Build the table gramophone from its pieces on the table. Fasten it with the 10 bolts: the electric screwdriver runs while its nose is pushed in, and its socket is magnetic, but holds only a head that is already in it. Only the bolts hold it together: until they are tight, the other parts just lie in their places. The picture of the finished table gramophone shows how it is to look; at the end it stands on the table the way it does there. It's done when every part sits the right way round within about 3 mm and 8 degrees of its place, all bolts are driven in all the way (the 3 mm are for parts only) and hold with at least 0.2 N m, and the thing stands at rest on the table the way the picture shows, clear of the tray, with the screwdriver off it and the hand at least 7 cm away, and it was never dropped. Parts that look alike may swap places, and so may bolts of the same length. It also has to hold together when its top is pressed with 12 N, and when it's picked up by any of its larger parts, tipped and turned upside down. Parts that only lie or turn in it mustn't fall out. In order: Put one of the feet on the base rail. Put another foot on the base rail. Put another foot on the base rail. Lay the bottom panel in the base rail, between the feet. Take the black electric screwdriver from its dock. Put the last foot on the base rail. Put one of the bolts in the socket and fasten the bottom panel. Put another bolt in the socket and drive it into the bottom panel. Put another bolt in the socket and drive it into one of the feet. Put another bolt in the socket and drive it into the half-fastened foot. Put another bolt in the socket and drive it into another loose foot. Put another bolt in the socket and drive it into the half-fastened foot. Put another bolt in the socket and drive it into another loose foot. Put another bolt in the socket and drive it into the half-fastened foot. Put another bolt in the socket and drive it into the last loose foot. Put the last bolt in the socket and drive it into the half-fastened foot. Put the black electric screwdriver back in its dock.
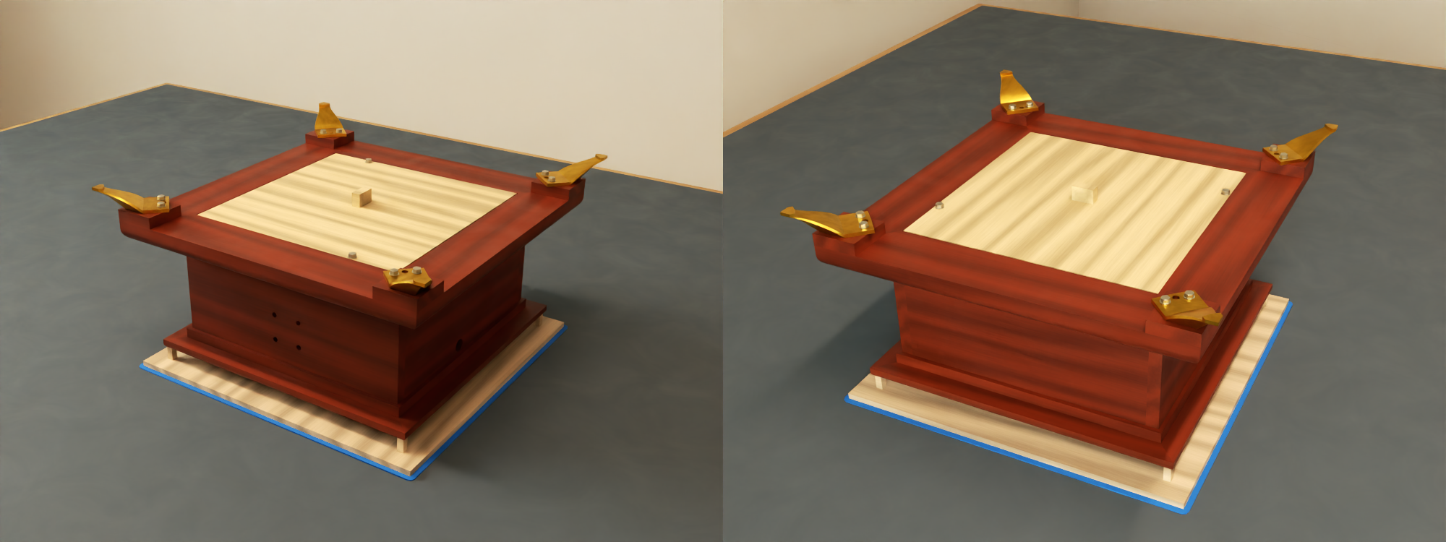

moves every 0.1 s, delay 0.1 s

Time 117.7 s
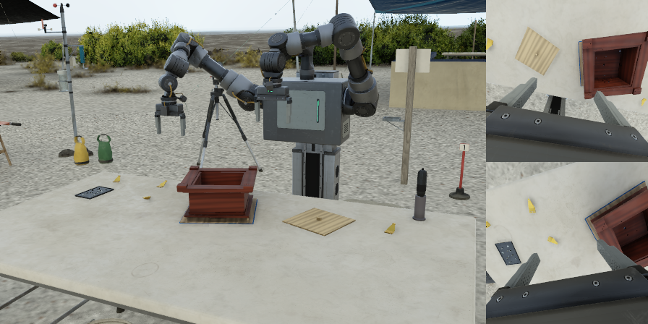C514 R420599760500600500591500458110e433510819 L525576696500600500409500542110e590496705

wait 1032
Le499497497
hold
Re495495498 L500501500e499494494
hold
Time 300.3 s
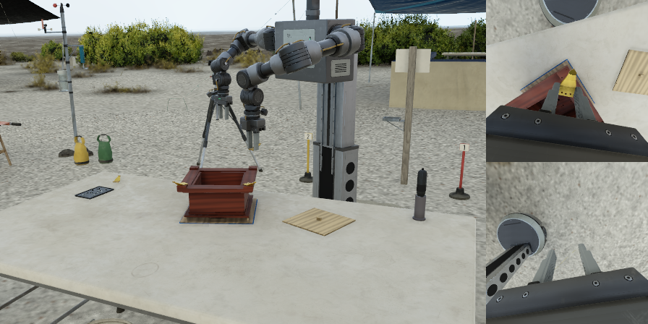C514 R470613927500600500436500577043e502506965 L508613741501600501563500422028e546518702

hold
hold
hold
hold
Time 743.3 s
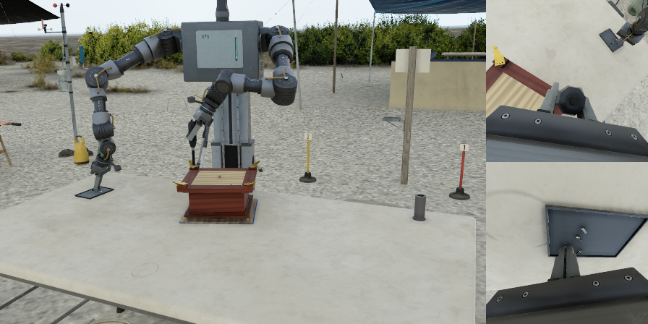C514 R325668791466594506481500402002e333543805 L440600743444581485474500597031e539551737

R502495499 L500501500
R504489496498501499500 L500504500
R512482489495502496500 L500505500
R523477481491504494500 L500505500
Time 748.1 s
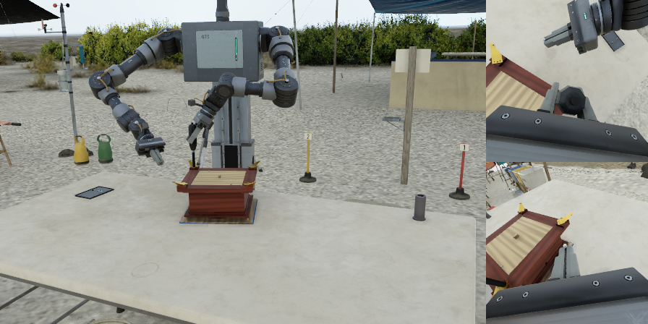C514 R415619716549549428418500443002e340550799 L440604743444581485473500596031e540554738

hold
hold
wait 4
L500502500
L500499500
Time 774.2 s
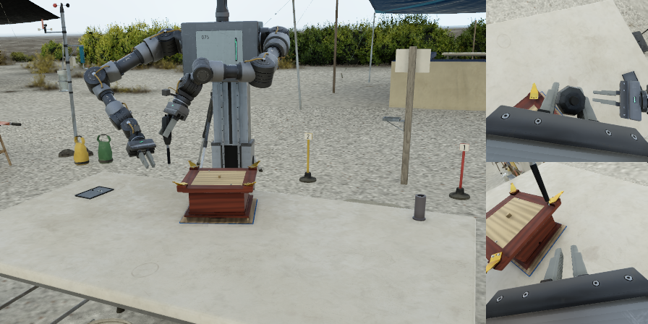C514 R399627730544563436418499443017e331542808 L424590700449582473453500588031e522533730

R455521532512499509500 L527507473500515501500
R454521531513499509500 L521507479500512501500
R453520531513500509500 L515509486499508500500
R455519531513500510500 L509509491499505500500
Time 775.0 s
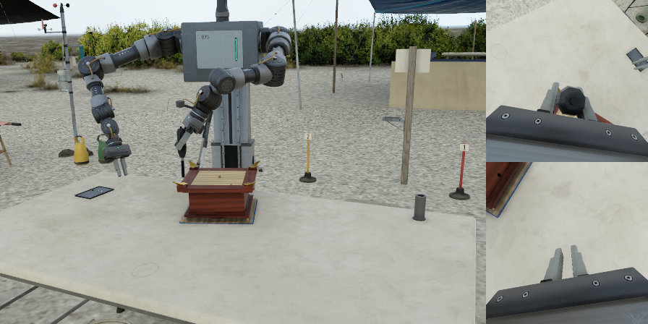C514 R363643755525589463419498441017e324532817 L436598687443581485474500597031e527533730

R454517533512499509500
R454519533512499510500
R453519533513499510500
R455518533513500509500
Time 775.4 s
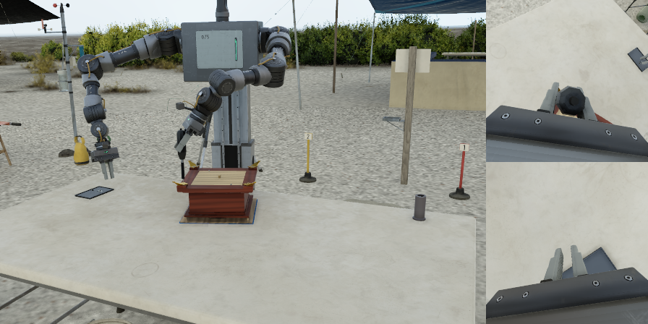C514 R344651768514597479420499440017e324532818 L436599687443581484474500597031e527533730

R457517532512500509500
R462516528511499508500
R469515521509499506500
R476515515506500505500
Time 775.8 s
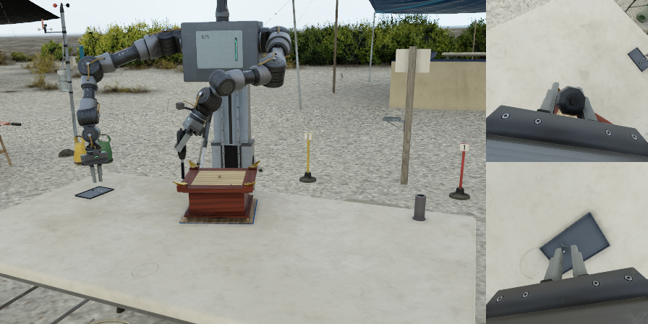C514 R328657780504600495421500439017e325535816 L436599687443581484474500597031e527533730

R485516510504500503500
R492515505502500502500
R497512502
R500508501
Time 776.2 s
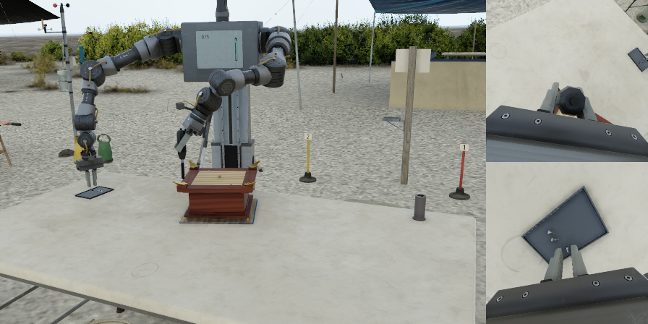C514 R322664784501600500421500439017e328539813 L436599687443581484474500597031e527533730

hold
R501501500
R500500500
hold
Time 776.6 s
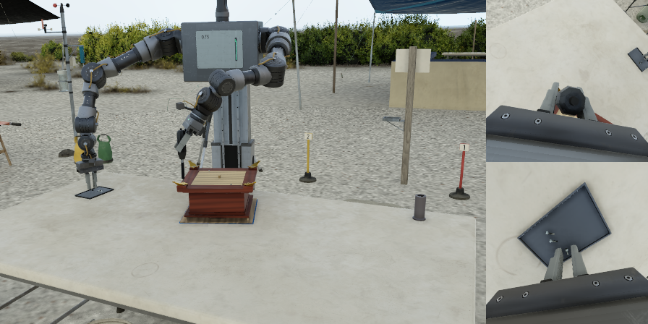C514 R322665784500600500421500439017e328540813 L436599687443581484474500597031e527533730

hold
hold
hold
hold
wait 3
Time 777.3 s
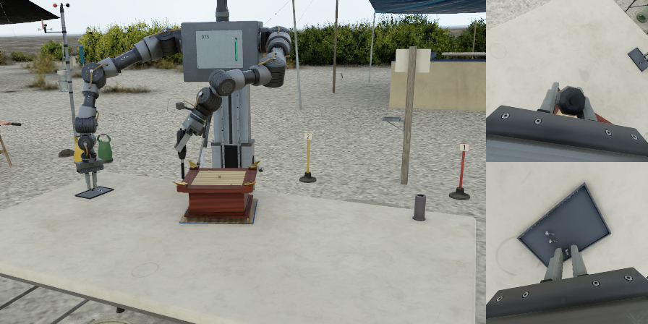C514 R322665784500600500421500439017e328540813 L436599687443581484474500597031e527533730

hold
hold
hold
hold
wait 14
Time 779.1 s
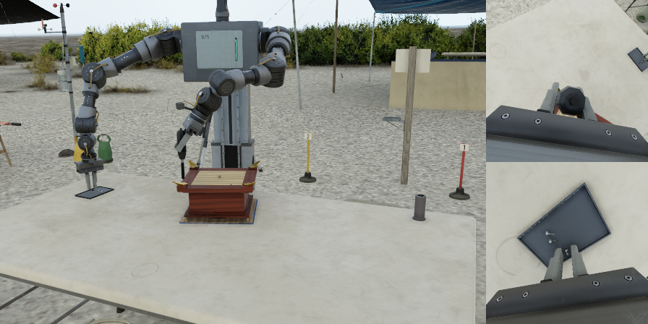C514 R322665784500600500421500439017e328540813 L436599687443581484474500597031e527533730

hold
hold
hold
hold
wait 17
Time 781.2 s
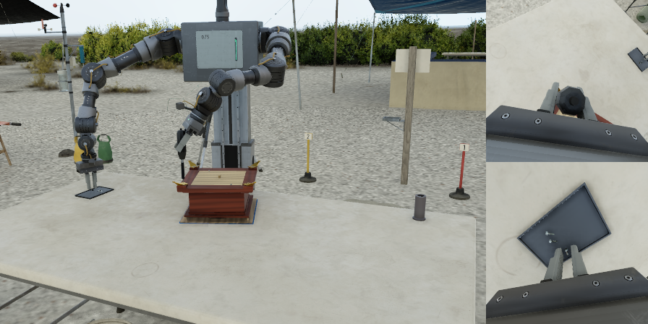C514 R322665784500600500421500439017e328540813 L436599687443581484474500597031e527533730

hold
hold
hold
hold
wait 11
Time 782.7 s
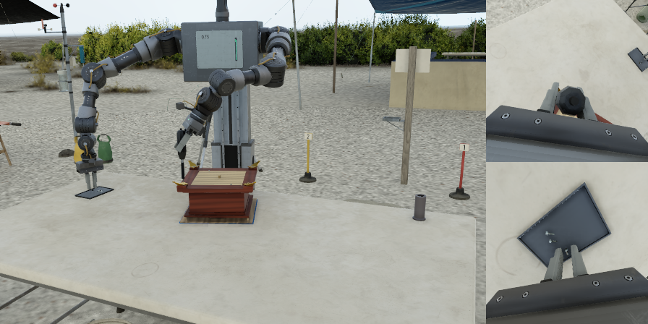C514 R322665784500600500421500439017e328540813 L436599687443581484474500597031e527533730

hold
hold
hold
hold
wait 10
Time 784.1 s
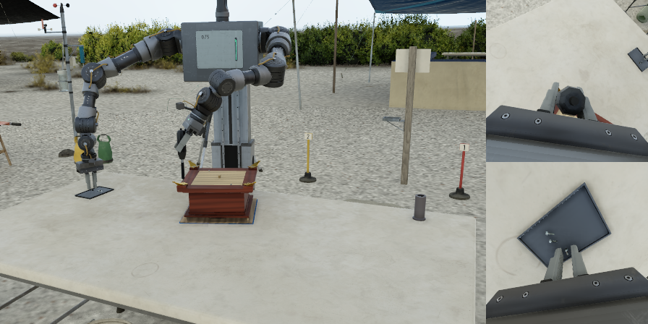C514 R322665784500600500421500439017e328540813 L436599687443581484474500597031e527533730

hold
hold
hold
hold
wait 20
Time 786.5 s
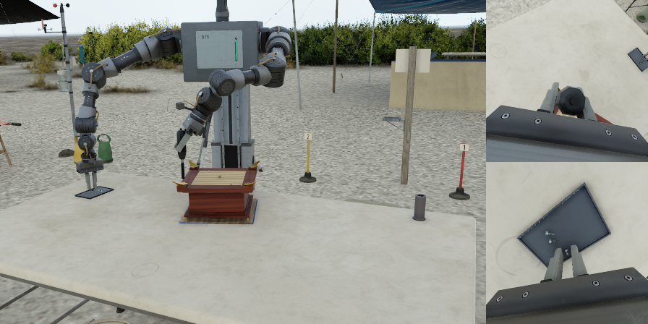C514 R322665784500600500421500439017e328540813 L436599687443581484474500597031e527533730

hold
hold
hold
hold
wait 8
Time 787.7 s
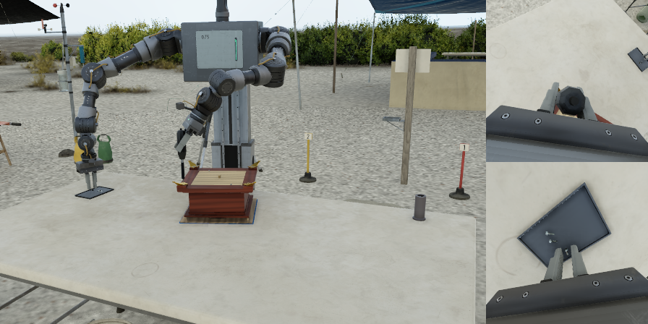C514 R322665784500600500421500439017e328540813 L436599687443581484474500597031e527533730

hold
hold
hold
hold
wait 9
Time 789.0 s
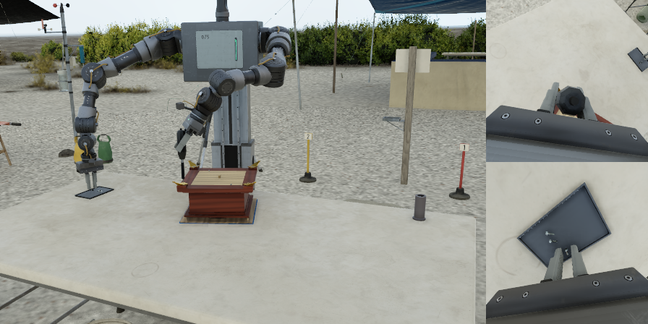C514 R322665784500600500421500439017e328540813 L436599687443581484474500597031e527533730

hold
R501500500500500500495
R501500501
L500501501
R501500501e500498497
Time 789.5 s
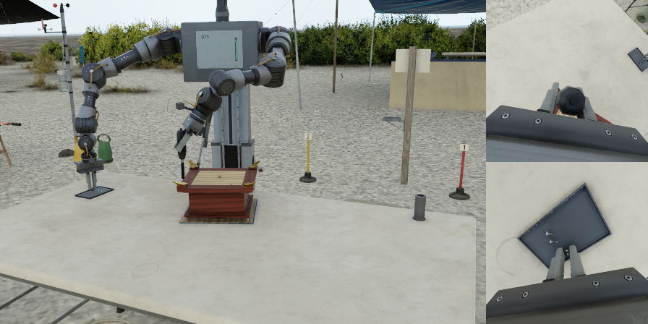C514 R323665784500600500421500439012e328540813 L436599687443581484474500597031e527533730

R501501501500501500500 L500502500
R501502501
R501503501 L500500498
R501504500 L501500499
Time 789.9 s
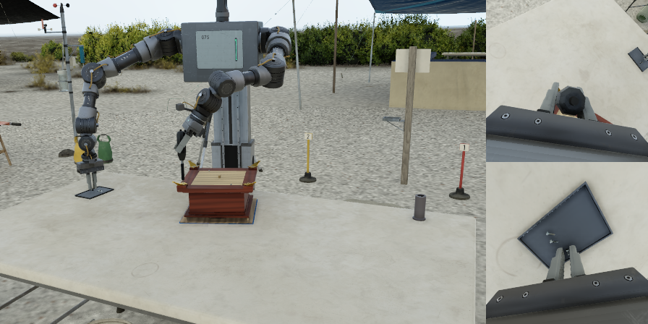C514 R323666784500600500420500440012e329540812 L435600687443581485474500597031e526534730

R500505500 L502500500
R500505500 L502500502
R500504500500500500495 L501500502
L499500502
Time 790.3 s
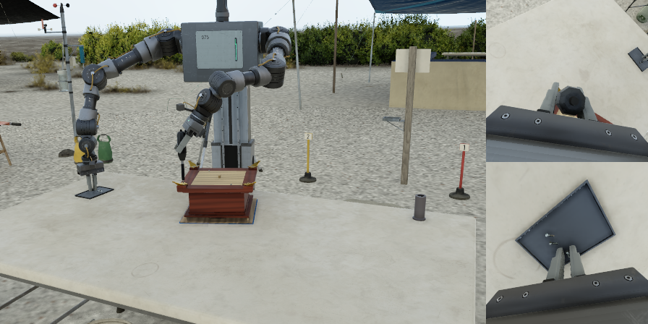C514 R323668784500600500420500440012e330542812 L436600687443581484474500597031e527534730

L498499501
L499499500
L500499499
L501499499
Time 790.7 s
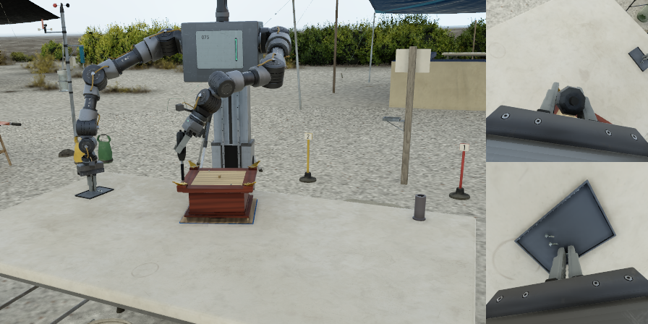C514 R323668784500600500420500440006e330542811 L435600687444581485474500597031e526534730

L502499500
hold
hold
hold
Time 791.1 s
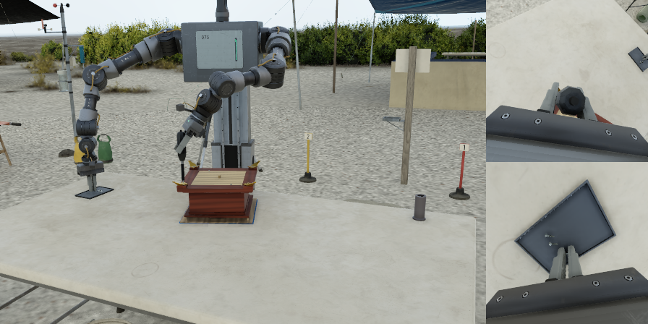C514 R323668784500600500420500440006e330542812 L435600687443581485474500597031e527534730

hold
hold
hold
L500499500
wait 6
R501500497
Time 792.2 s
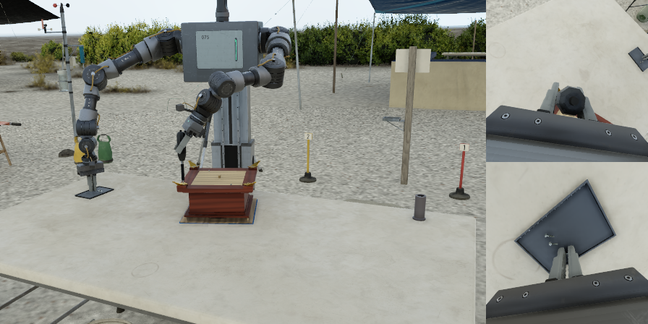C514 R323668784500600500420500440006e330542811 L435600687443581485474500597031e526534730

R501500494
R502499490
R502499489
R502500489
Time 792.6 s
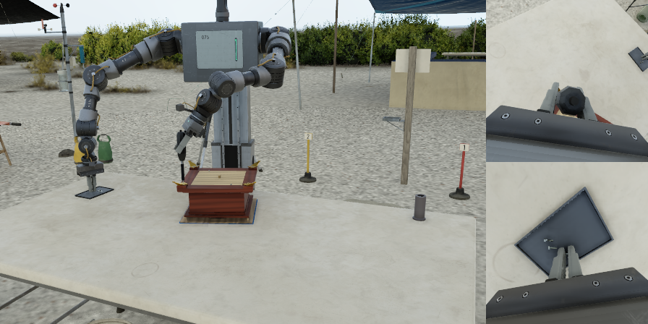C514 R323668781500600500420500440006e331543809 L435600687443581485474500597031e526534730

R502500492
R501500495
R500500498500500501505
hold
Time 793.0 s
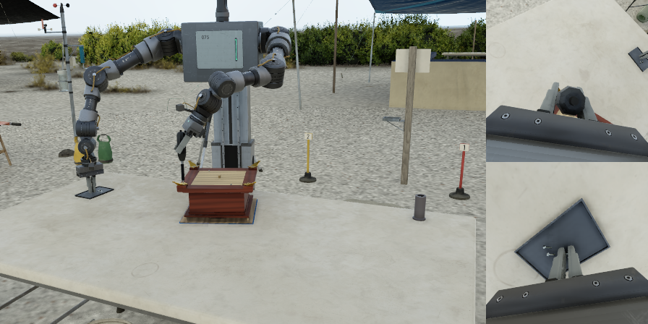C514 R324668779500600500420500440006e332543808 L435600687443581485474500597031e526534730

hold
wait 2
R499499502
R497499504
R496500505
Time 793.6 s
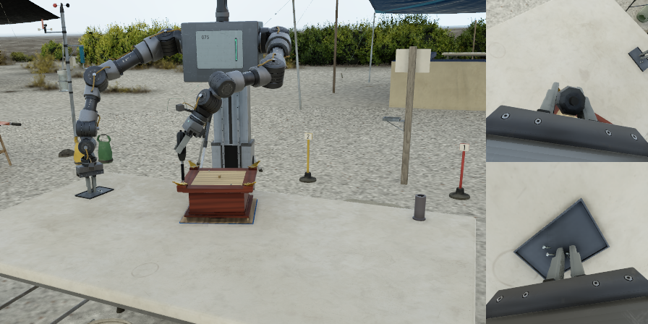C514 R323668779500600500420500440011e332543808 L435600687443581485474500597031e526534730

R496500506
R496500505
R497500504
R499501503
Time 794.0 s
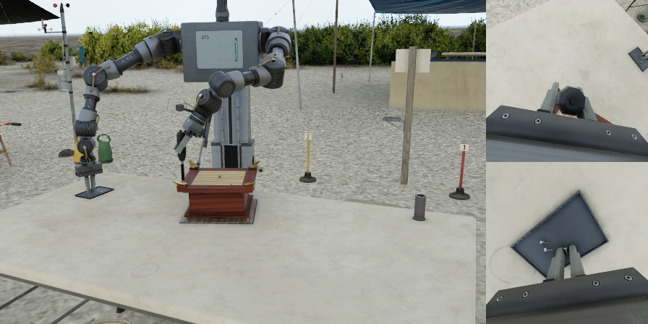C514 R321668781500600500420500440011e331543809 L435600687444581485474500597031e526534730

hold
hold
R500501501500500500489
hold
hold
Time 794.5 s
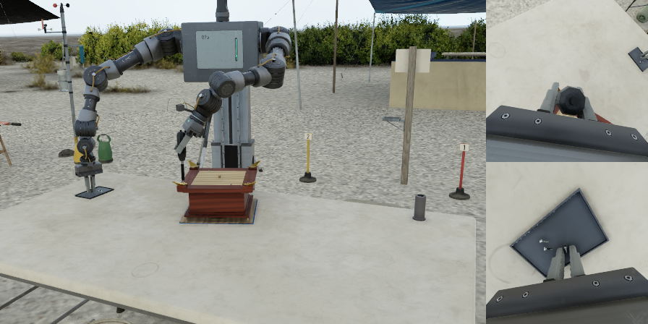C514 R321668781500600500420500440011e331543809 L435600687443581485474500597031e526534730

hold
hold
hold
hold
hold
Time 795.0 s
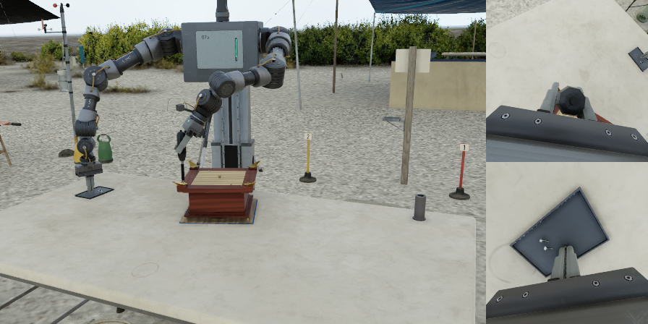C514 R321668781500600500420500440002e331543810 L435600687443581485474500597031e526534730

hold
hold
R500501500
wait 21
R501499500 L500500501
R502495499500500499500 L500502500
R506488496498500498500 L500504500
R516481489495500496500 L501504500
R527477482491500494500 L501504501
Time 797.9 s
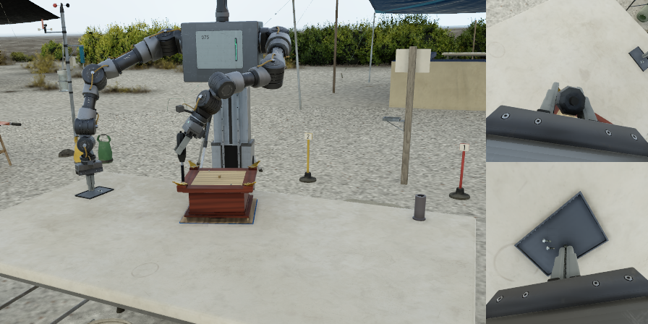C514 R324664780502600497420500440002e329540811 L435601687444581485474500597031e526535730

R538477474487500491500 L501505500
R545477469485501489500 L501506500
R547479466484501488500
R548480465483501487500 L500505500
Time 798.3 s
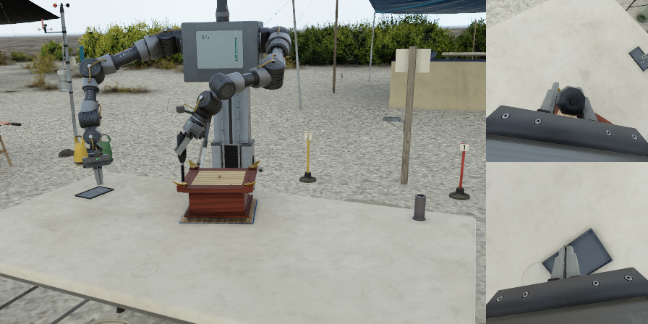C514 R340655768514596478419499441002e325535817 L435602687443581484474500597031e526535730

R549479465483500487500
R550478466483500487500
R551478466483500487500e502506501
R551479467483500487500
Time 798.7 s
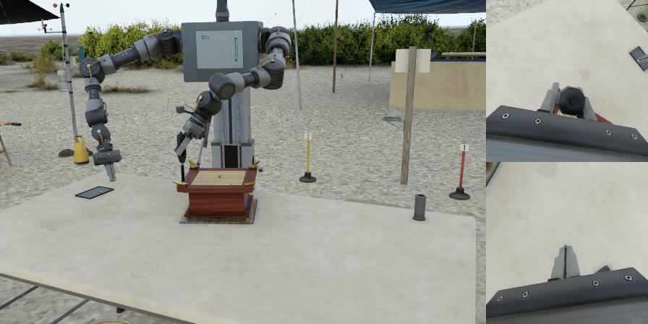C514 R360647754530585457419499441002e325536819 L435602687443581484474501597031e526535730

R550479467483501487500 L500505500
R549478466483501487500
R549478466483500488500 L500505500
R548478467484500488500
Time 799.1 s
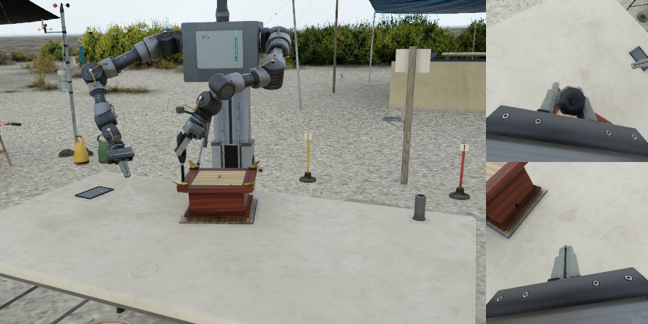C514 R379638741542567439418499442002e328543817 L435602687443581484474501597031e526535731

R549477468484500487500
R549476468483501487500e518524487 L500505500
R548476468483501488500
R548476468484500488500
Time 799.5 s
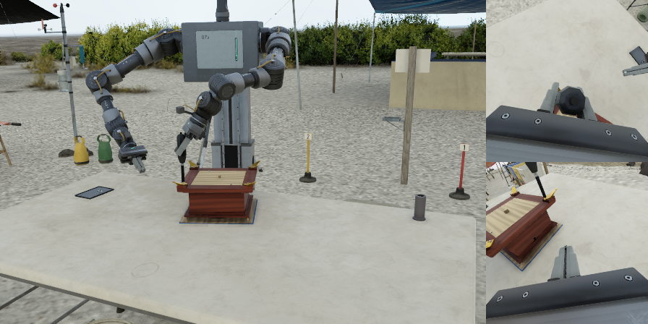C514 R398628728551544426418499443002e335552812 L435602687444581484474501597031e526535731

R545476470485500488500
R540478473486500489500 L500505500
R530483479489501492500
R519490487493501495500
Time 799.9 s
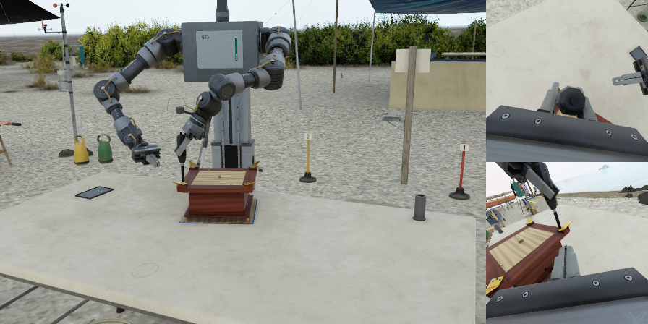C514 R414620717556521420418500443002e345562807 L435603687443581484474500597031e526535731

R509495493497500497500
hold
hold
R500501500500500500500 L500505500
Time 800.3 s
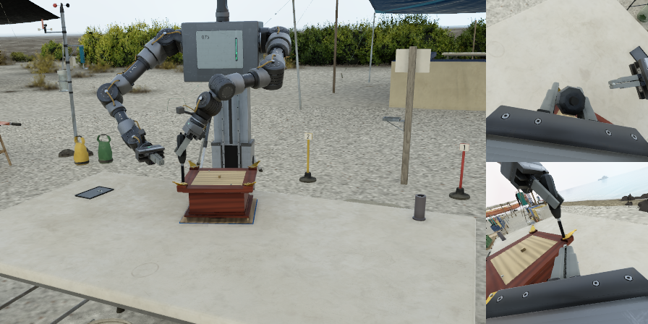C514 R416618715556518419418501443002e346563806 L435603687444581484474500597031e526535731

hold
L500505500
hold
hold
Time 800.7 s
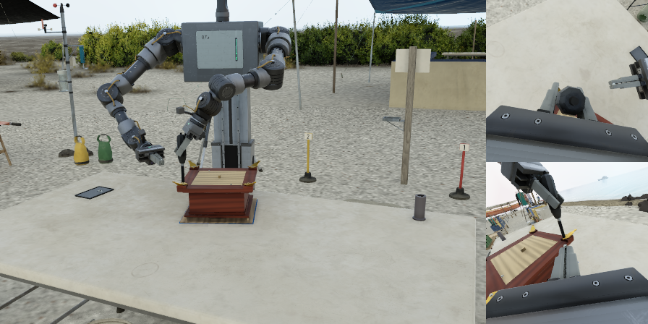C514 R416618716556517419418500443002e347563806 L435603687443581484474500597031e526536731

L500505500
hold
hold
hold
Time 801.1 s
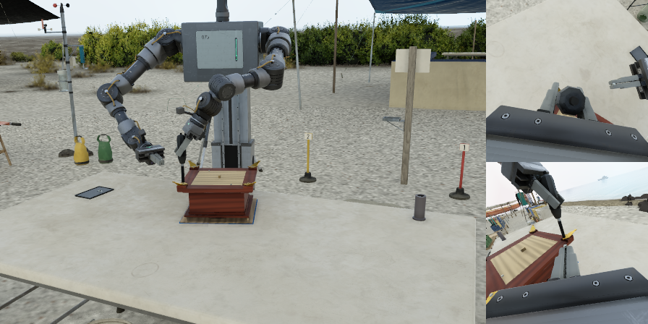C514 R416618716556518419418500443002e347563806 L435603687443581484474500597031e525536731

hold
L500505500
hold
hold
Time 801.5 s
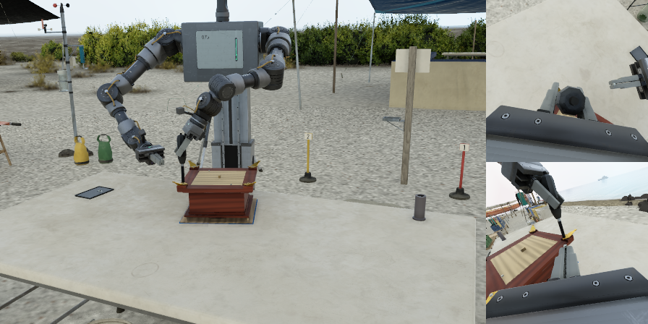C514 R416618716556518419418500443002e347563806 L435603687443581484474500597031e525536731

L500505499
hold
L500505499
hold
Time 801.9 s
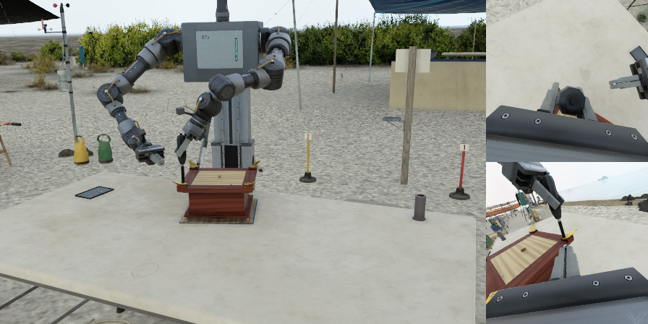C514 R416618716556518419418500443002e347563806 L435603687443581485474500597031e525536731

hold
hold
hold
hold
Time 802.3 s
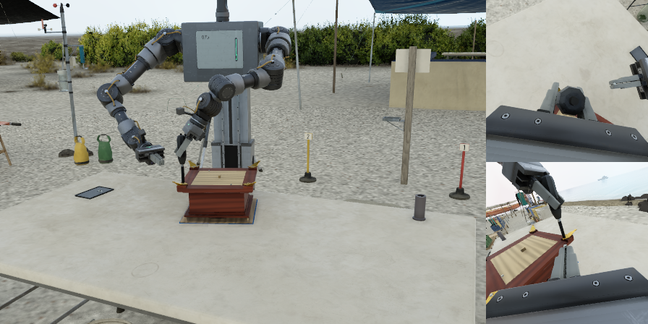C514 R416618716556518419418500443002e347563806 L435603687443581484473500596031e525536731

hold
hold
hold
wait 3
L500502500
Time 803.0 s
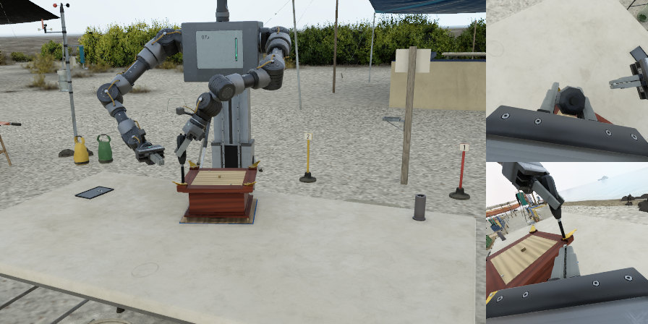C514 R416618716556518419418500443002e347563806 L435603687443581485474500597031e525536731

L500499500
L501496500
L501494500
L501491500
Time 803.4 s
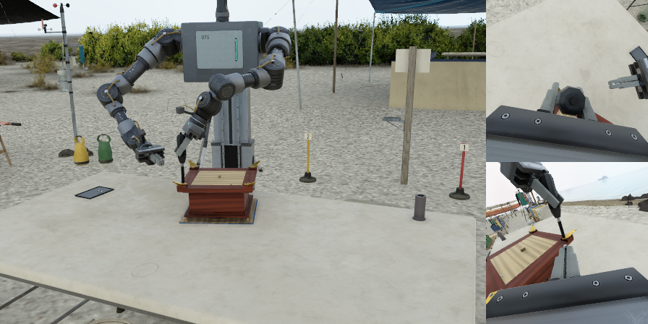C514 R416619715556518419418501443002e346563806 L435602687443581485474500597031e526536730

L501488500
L500491501
L500495502
hold
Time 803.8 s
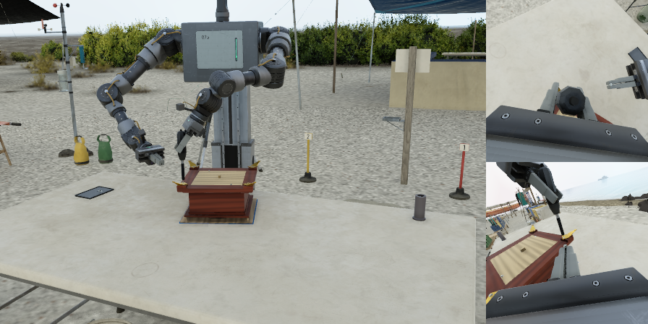C514 R416619715556518419418500443002e346563806 L435599687443581484474500597031e527534730

hold
hold
hold
hold
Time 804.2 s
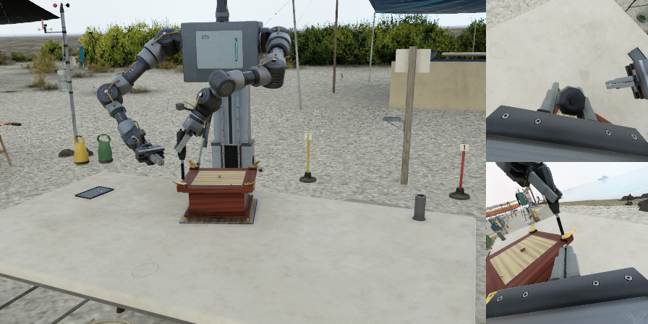C514 R416619715556518419418501443002e346563806 L435599687443581484474500597031e527534730

hold
L500499500
hold
hold
hold
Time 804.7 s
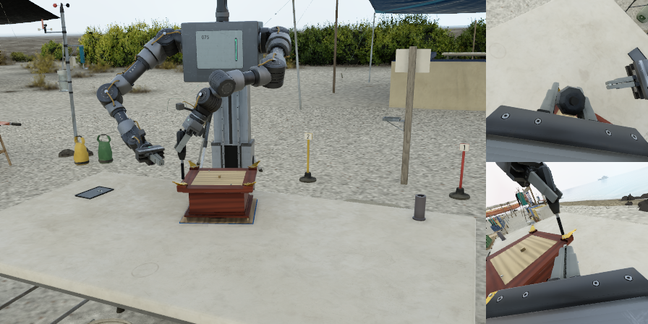C514 R416619715556518419418501443002e347563806 L435599687443581484474500597031e527534730

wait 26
L499496502
L497492504500499500500
L492486509500497500500
L486482515501494500500
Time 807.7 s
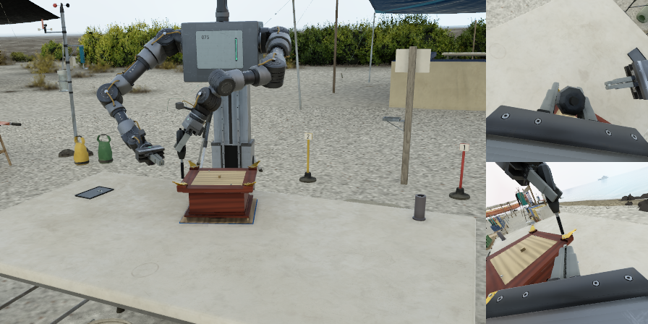C514 R416619715556518419418501443002e347563806 L435597688444581484473500596031e527533730

L479479524501491499500e490494500
L472479531500488499500
L467480534500486500500
L467482534500486500500
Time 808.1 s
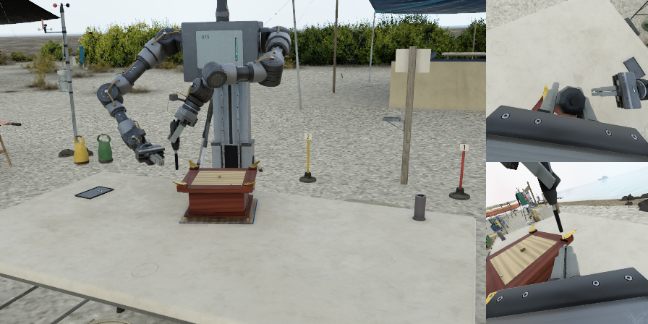C514 R416619715556518419418500443002e347563806 L426590698447582477460500592031e521532731

L470483531500487500500
L475484527499489500500
L481489521499492501500
L488495515500495501500
